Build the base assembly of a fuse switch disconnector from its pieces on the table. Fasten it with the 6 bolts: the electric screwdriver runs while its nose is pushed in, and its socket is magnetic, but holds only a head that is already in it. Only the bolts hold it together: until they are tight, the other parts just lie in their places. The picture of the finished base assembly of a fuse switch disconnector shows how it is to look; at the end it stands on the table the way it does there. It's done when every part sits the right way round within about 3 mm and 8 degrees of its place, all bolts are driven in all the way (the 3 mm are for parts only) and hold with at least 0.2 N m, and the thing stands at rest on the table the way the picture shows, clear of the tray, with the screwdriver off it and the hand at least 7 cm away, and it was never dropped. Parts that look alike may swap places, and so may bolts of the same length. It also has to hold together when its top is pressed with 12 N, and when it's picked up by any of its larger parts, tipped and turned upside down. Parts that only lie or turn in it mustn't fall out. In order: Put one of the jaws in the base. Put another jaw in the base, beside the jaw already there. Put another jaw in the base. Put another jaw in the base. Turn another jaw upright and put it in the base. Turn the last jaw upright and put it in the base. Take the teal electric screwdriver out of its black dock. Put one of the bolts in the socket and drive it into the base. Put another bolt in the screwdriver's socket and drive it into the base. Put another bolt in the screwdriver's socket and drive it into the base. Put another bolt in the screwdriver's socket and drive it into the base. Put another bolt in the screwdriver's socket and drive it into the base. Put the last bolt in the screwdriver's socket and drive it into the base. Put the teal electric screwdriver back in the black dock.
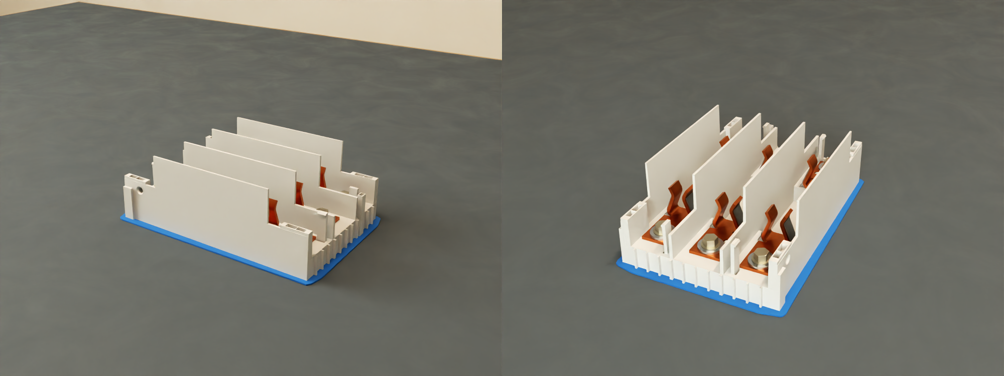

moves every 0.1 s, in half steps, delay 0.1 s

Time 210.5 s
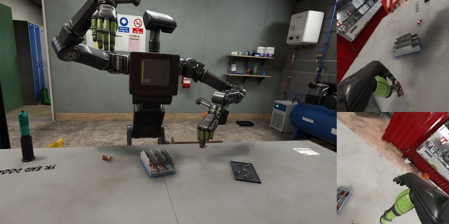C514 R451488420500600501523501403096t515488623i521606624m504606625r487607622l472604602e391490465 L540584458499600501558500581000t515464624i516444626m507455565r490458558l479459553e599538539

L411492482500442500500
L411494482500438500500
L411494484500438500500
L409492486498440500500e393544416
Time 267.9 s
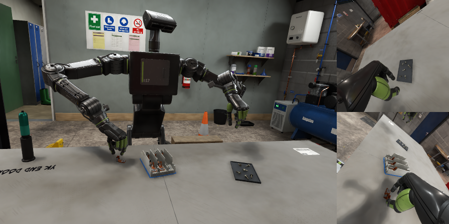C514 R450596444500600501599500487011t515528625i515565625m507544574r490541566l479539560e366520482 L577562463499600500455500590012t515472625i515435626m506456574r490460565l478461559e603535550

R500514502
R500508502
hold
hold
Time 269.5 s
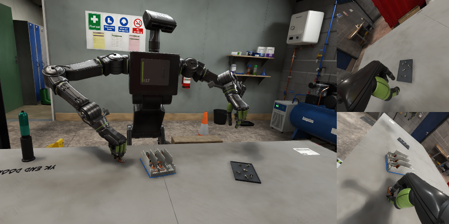C514 R449600444500600501599500487000t515539624i516558626m507544570r490541563l479539557e367522482 L577562463499600500456500590012t515472625i515435626m506456574r490460565l478461559e603535550

Rt501508498m500500497l500500498
Rm500500497r500500497l500500498
Rm500500497r500501498l500501498
hold
Rr500501499l500501499
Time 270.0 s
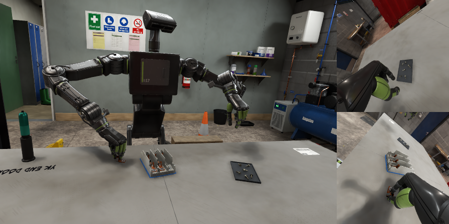C514 R449600444500600501599500487000t515538625i516558626m507544566r490541559l479540554e367522482 L577562463499600500456500590012t515472625i515435626m506456574r490460565l478461559e603535550

R500494500
R500488500
R500476502
R498462502
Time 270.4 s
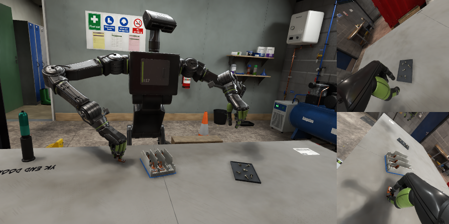C514 R450598444500600501599500487000t515539625i516558626m507544566r490542559l479541553e367522482 L577562463499600500456500590012t515472625i515435626m506456574r490460565l478461559e603535550

R504450502500504500500e494474501
R512442501500508500500
R528446497500516500500
R551458491500526500500
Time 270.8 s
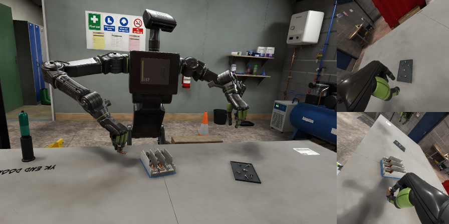C514 R451588444500600500598500482000t515539625i516558626m507544566r490542559l479541553e365517482 L577562463499600500456500590012t515472625i515435626m506456574r490460565l478461559e603534550

R573472489500538502500e540508461
R589484488500548502500
R598490485500552500500
R600490481498554498500
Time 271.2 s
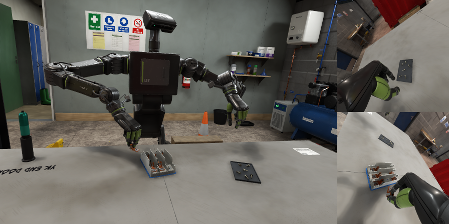C514 R468583441499600501589502454000t515539625i516558626m507544566r490542559l479541553e373518475 L577562463499600500455500590012t515472625i515435626m506456574r490460565l478461559e603535550

R598492481498556498500
R596490483498556500500
R592492484500552500500
R584498486500550500500
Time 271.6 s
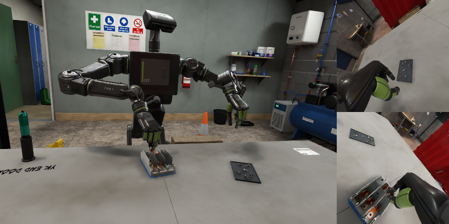C514 R492581436500600501560501420000t515539625i516558626m507544566r490542559l479541553e400527462 L577562463499600500455500590012t515472625i515435626m506456574r490460565l478461559e603534550

R567506490500540500500
R549512492498528500500
R528516497498518500500
R510514499
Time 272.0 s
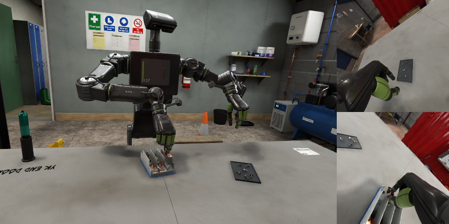C514 R504584434500600501540501408000t515539625i516558626m507544566r490542559l479541553e416531461 L577562463499600500455500590012t515472625i515435626m506456574r490460565l478461559e603534550

R500508500500502500500
hold
R498500502
hold
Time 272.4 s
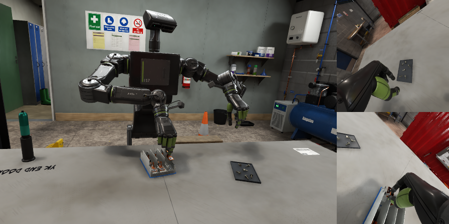C514 R504585434500600501539501408000t515539625i516558626m507544566r490542559l479541553e416532461 L577562463499600500456500590012t515472625i515435626m506456574r490460565l478461559e603534550

hold
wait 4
Ri501492497
hold
hold
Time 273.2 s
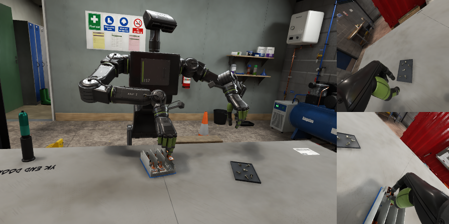C514 R504585434500600501540501408000t515539625i516558626m507544566r490542559l479541553e416532461 L577562463499600500455500590012t515472625i515435626m506456574r490460565l478461559e603534550

hold
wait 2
Rt502508498
hold
hold
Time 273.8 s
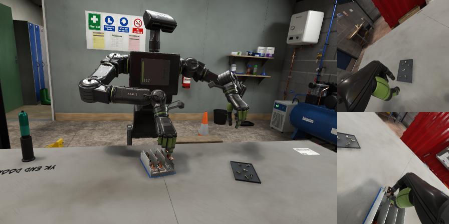C514 R504585434500600501540501408000t515539625i516557625m507544566r490542559l479541553e416532461 L577562463499600500455500590012t515472625i515435626m506456574r490460565l478461559e603534550

hold
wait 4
Rt501508498
hold
hold
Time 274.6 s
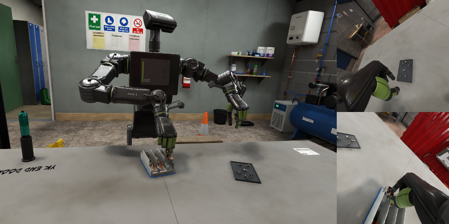C514 R504585434500600501540501408000t516539625i516557625m507544566r490542559l479541553e416532461 L577562463499600500456500590012t515472625i515435626m506456574r490460565l478461559e603534550

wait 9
Rt500508497
hold
hold
hold
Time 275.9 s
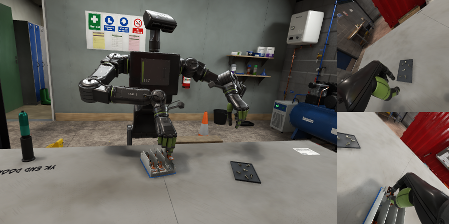C514 R504585434500600501540501408000t515539625i516557625m507544566r490542559l479541553e416532461 L577562463499600500456500590012t515472625i515435626m506456574r490460565l478461559e603534550

Rt501508498
R496502504500502498500
R493506505500504498500
R491514505500506498500
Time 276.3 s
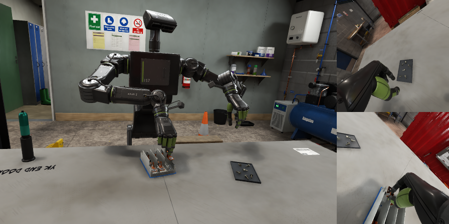C514 R504585434500600501539501408000t515539625i516557625m507544566r490542559l479541553e416532461 L577562463499600500456500590012t515472625i515435626m506456574r490460565l478461559e603534550

R491524507500506500500
R495526506500504500500
R500522502
R500520500t502508497
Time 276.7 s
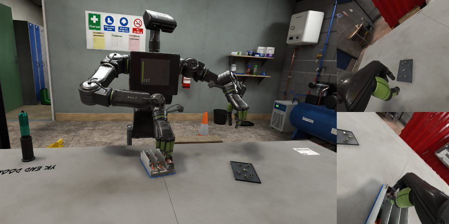C514 R503591435501600502535501406000t515539625i516557625m507544566r490542559l479541553e416536462 L577562463499600500456500590012t515472625i515435626m506456574r490460565l478461559e603534550

R500516500
R502510500
R500504502t501508498
R500500502
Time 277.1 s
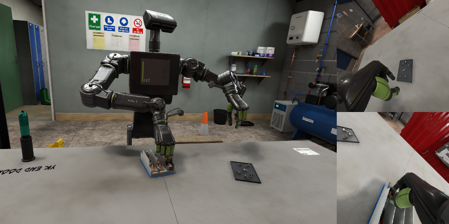C514 R504594434501600502535501406000t516539625i516557625m507544566r490542559l479541553e417537463 L577562463499600500455500590012t515472625i515435626m506456574r490460565l478461559e603534550

hold
R498498502i501493498
hold
R498498502
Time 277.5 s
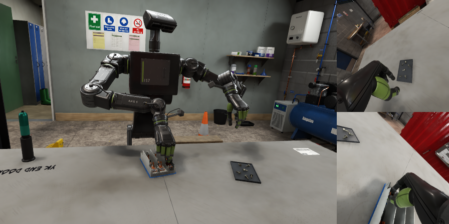C514 R504594434501600502535501406000t515539625i516557625m507544566r490542559l479541553e417538463 L577562463499600500456500590012t515472625i515435626m506456574r490460565l478461559e603534550

hold
hold
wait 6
R498502500
R498504498
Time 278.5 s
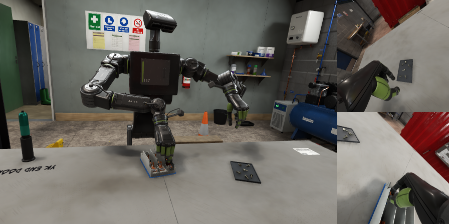C514 R504594434501600502535501406000t515539625i516558626m507544566r490542559l479541553e417538463 L577562463499600500456500590012t515472625i515435626m506456574r490460565l478461559e603534550

R498506498
R498506498
R496504498e502496498
R498496502
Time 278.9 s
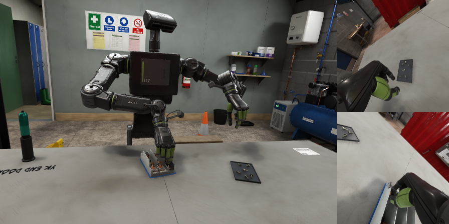C514 R504596434501600502536501407000t515538625i516557626m507544566r490542559l479541553e417538463 L577562463499600500456500590012t515472625i515435626m506456574r490460565l478461559e603534550

Rt501508497
hold
R498498500
hold
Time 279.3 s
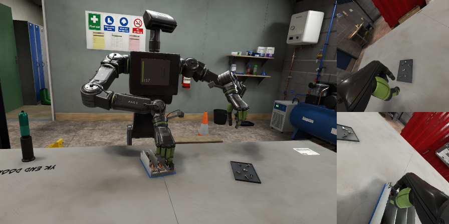C514 R504596434501600502535501406000t515539625i516557626m507544566r490542559l479541553e417537463 L577562463499600500456500590012t515472625i515435626m506456574r490460565l478461559e603534550

hold
hold
Rt500506498i501494498
R498498500t500502500i500498500
Rt500499500i500501500
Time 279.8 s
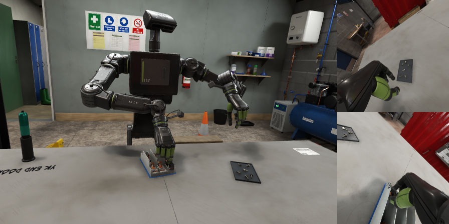C514 R504596434501600502535501406000t515538625i516557626m507544566r490542559l479541553e417537463 L577562463499600500456500590012t515472625i515435626m506456574r490460565l478461559e603534550

Rt500497500i499504500
Rt500496499i499506499
Rt500490499i499509499m500500502r500499503l500499502
Rt500492500i499505500m500501504r500498503l500499504
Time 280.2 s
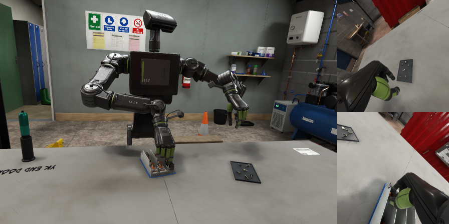C514 R504596434501600502535501406002t515535625i516560625m507544566r490542559l479541553e417537463 L577562463499600500455500590012t515472625i515435626m506456574r490460565l478461559e603534550

Rt500495500m499500504r500498504
Rm499501504r500499503l500500503
R498494502i500499500m500500502
R498490502m500500502r500500502l500500502
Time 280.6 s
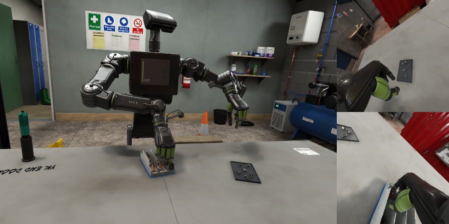C514 R504596434501600502535501406012t515528624i515566625m506544570r490539563l478540557e417537463 L577562463499600500456500590012t515472625i515435626m506456574r490460565l478461559e603534550

R498480502m500500502
R498472504r500501502
R498462504m500500502
R496458502l500500501
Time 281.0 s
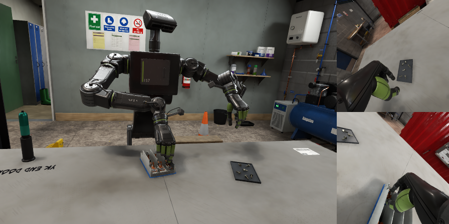C514 R504592434501600502535501406012t515528624i515566625m506544572r490539565l478539559e417536462 L577562463499600500456500590012t515472625i515435626m506456574r490460565l478461559e603534550

R496466502
R496476502m500500501
hold
hold
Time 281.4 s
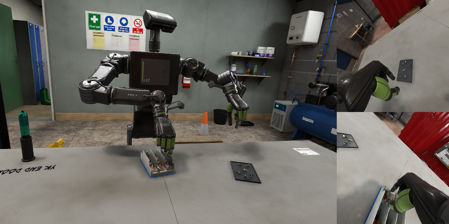C514 R503585434501600501535501407012t515528624i515565625m506544574r490540566l478539560e416533461 L577562463499600500456500590012t515472625i515435626m506456574r490460565l478461559e603534550

R498498502
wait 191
Rt500499500i500502500m500500501
Rt500491502i500512502m499500511r500499505l501499501
Rt500477502i501523502m498510532r499500524l501497514
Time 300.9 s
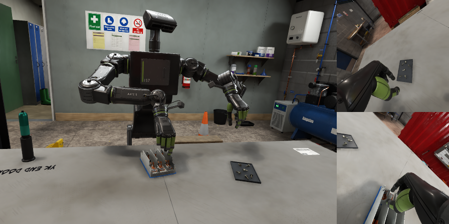C514 R503585434501600502535501407015t515526625i515569626m506544577r490540567l479539560e416533461 L577562463499600500456500590012t515472625i515435626m506456574r490460565l478461559e603534550

Rt500466500i504532500m497539547r497526550l499510538
Rt500469497i503527497m498559538r496554550l494543546
Ri505517497m499552518r498564529l492564527
Rm501525502l495551506
